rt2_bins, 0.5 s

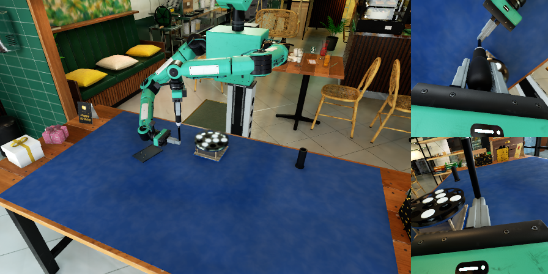R 596 -126 123, -1 100 -3, 100 1 0, 0. L 594 -115 310, 1 -1 -100, -87 -49 0, 35. Base. Camera 1598 478 915, -76 -34 -55, -40 91 0

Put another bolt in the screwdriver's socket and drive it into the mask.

0 128 128 128 128 128 128 255 129 128 127 129 128 64 255 128 128 128
